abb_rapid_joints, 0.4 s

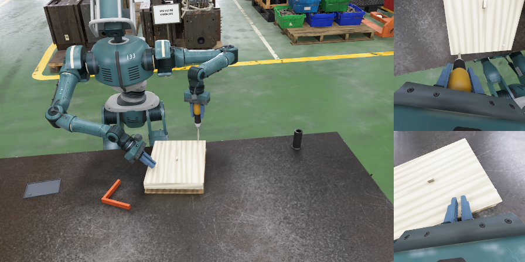R joints 64 12 -85 80 -109 40 -9, 496 136 82, 20 68 -70, 96 -28 0, 10. L joints 79 90 -75 131 -87 92 16, 310 355 206, 1 -2 -100, -42 -91 1, 36. Torso joints 379. Base. Camera 1708 289 1035, -84 4 -55, 7 100 -4
T_ROB_R: MoveAbsJ [64.1,12.3,-85.0,80.4,-108.8,40.2,-8.6], vmax, fine, tool0;
T_ROB_R: g_MoveTo 9.5;
T_ROB_L: MoveAbsJ [79.4,90.3,-75.1,131.0,-86.8,92.3,16.2], vmax, fine, tool0;
T_ROB_L: g_MoveTo 35.8;
Set_torso [379.2];
Set_base [0.0,0.0,0.0];

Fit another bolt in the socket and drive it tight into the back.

T_ROB_R: MoveAbsJ [64.1,12.3,-85.0,80.4,-108.7,40.3,-8.6], vmax, fine, tool0;
T_ROB_R: g_MoveTo 9.8;
T_ROB_L: MoveAbsJ [79.3,90.9,-75.1,131.8,-87.1,91.5,16.4], vmax, fine, tool0;
T_ROB_L: g_MoveTo 0.2;
